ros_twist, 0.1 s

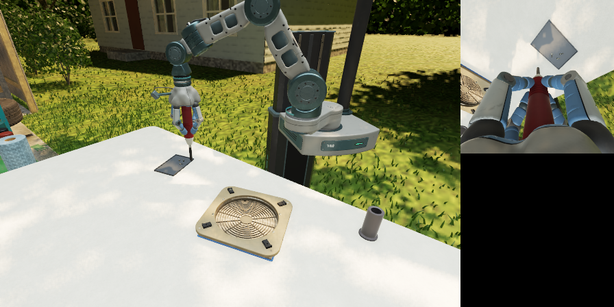R 16 -505 181, 1 2 -100, -77 63 1, 27, tips 0 -21 156, 24 0 156, 0 26 156, -23 0 157. Base. Camera 879 -498 523, -87 15 -47, 17 98 0

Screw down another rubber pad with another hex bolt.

twist: {linear: {x: -0.190, y: -0.100, z: -0.014}, angular: {x: -0.05, y: -0.02, z: -0.92}}
gripper: {position: 0.013}
thumb: {thumb_x: 0.000, thumb_y: 0.000, thumb_z: 0.000}
index: {index_x: 0.000, index_y: 0.000, index_z: 0.000}
middle: {middle_x: 0.000, middle_y: 0.000, middle_z: 0.000}
ring: {ring_x: 0.000, ring_y: 0.000, ring_z: 0.000}
cmd_vel: {linear: {x: 0.000, y: 0.000}, angular: {z: 0.00}}
